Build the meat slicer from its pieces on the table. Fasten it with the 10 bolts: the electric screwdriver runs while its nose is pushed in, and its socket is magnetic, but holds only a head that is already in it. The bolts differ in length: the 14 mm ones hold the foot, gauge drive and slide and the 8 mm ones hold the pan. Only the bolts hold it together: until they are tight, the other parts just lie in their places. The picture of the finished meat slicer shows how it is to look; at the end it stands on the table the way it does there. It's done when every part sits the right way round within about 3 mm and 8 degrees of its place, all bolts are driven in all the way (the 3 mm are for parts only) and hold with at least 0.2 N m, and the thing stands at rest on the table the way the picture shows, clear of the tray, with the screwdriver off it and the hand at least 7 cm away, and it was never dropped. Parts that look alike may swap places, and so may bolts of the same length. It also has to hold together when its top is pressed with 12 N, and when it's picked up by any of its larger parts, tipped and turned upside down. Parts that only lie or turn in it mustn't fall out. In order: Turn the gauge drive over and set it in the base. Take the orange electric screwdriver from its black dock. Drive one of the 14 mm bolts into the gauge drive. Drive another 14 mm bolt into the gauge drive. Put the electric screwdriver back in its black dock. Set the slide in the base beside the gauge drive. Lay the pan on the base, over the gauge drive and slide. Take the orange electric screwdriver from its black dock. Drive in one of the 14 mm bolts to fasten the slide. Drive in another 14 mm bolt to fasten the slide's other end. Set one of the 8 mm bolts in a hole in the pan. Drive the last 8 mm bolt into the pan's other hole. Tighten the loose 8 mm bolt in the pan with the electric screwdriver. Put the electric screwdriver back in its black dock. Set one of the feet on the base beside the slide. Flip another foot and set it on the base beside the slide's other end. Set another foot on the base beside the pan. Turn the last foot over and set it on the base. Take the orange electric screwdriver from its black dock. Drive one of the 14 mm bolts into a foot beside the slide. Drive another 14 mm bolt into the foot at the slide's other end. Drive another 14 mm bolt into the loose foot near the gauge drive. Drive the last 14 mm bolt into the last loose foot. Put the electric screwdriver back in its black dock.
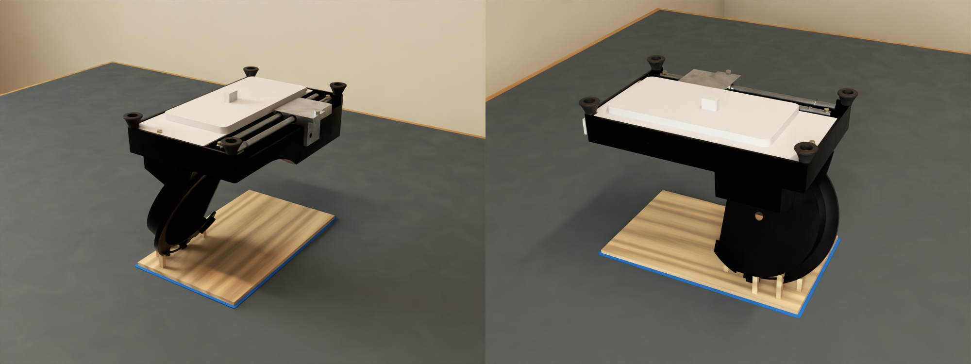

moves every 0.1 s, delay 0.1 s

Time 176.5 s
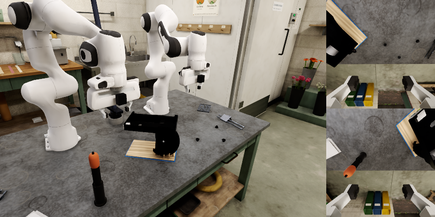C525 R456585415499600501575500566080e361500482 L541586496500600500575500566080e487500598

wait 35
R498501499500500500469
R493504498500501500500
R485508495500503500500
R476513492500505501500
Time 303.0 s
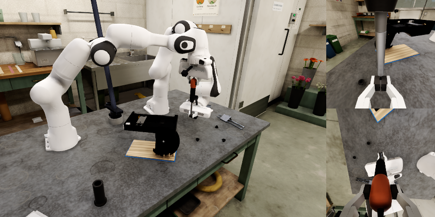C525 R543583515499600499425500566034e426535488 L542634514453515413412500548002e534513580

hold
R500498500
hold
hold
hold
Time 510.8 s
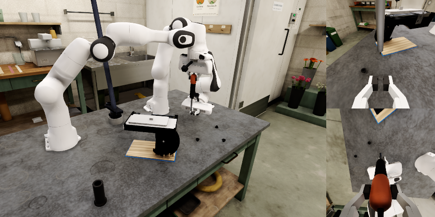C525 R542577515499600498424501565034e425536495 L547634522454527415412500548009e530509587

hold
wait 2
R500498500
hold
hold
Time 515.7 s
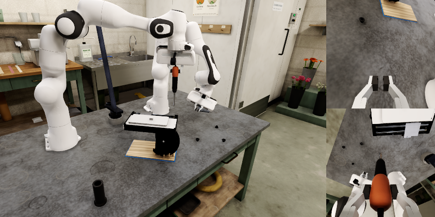C525 R510563501501600502401500511034e388506485 L560642556457571444410465525009e520504593

R459490481499483500500 L518510546525491497500
R458490481499485500500 L519510547524490496500
R458489480499486500500 L518512547522490495500
R459491479499488501500 L519511548521489493500
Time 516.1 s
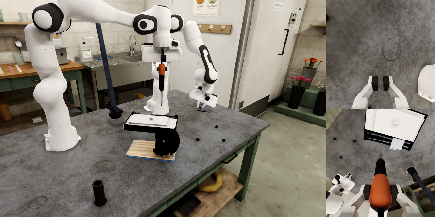C525 R492559494501600501401501486034e370501480 L568646575468588466406465499009e519504595

R460494479499490501500 L520511549520489492500
R459498478499492501500 L521510551518488491500
R458500477499493500500e458502484 L520510552517488489500
R459503478499494500500 L519509548515489488500
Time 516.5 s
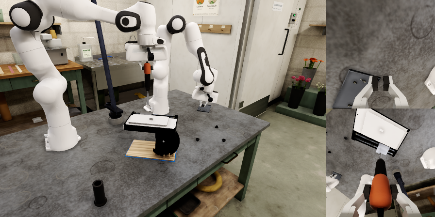C525 R474557486501600500404501471034e352500475 L577650596483598486405480475009e523505598

R462505480499495500500 L516509542512490489500
R470508485500496501500 L511508531508492492500
R478510490500498501500 L507506519505495494500
R488510495499499501500 L504503509503498496500
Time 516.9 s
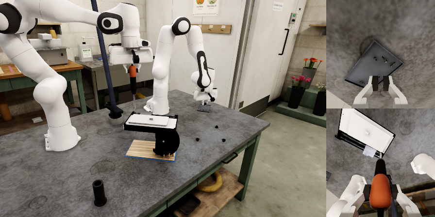C525 R459561479501600500407501464034e338503471 L584653611498600499408498462009e529508599

R496506498
hold
hold
hold
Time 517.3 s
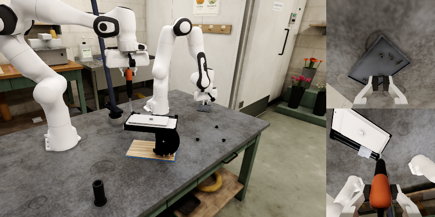C525 R457563478501600499407500463034e337503471 L585654612501600500408501461009e529508599

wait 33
L500501500
R500501501 L501504498500502500500
R501504502 L502508495500504500500
R502507503 L503513493500506500500
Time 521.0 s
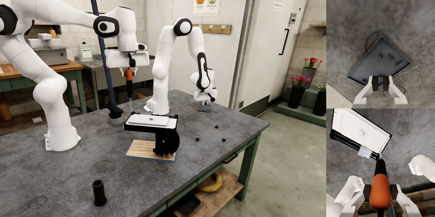C525 R457564478501600499407500464034e337503472 L585655611501600500407501462009e531509599

R502509503 L504518492500507500500
R501507502 L503517494500505500500
R500505500 L501512498
R500502500 L500507500500501500500
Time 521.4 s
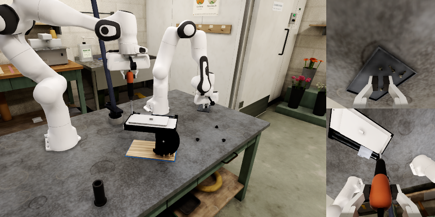C525 R458567479501600499407500464034e338503472 L586662609501600500405501470009e539513599

R500502500 L500505501
L500503501
R499501500 L500502501
R500501500 L500501500
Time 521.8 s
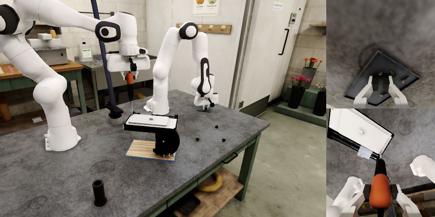C525 R458568479501600499407500464034e338503472 L586664609500600500404500470009e541514599

R500502500
hold
hold
hold
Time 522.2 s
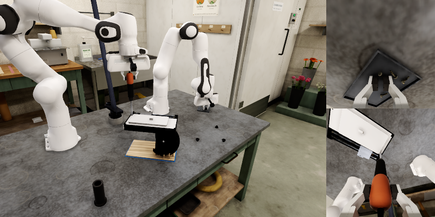C525 R458568479501600499407500464034e338503472 L586664609501600500404501470009e541514599

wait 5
R500500500
R500499500
R500498499
R501497499
hold
R500499500
R499500500
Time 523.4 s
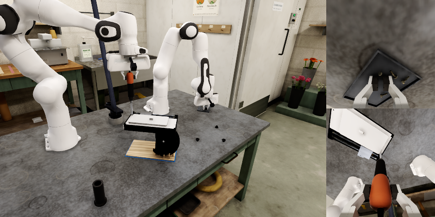C525 R458568479501600499407500464034e339503472 L586664609501600500404501470009e541514599

R499500500
R500501500
R501502500
hold
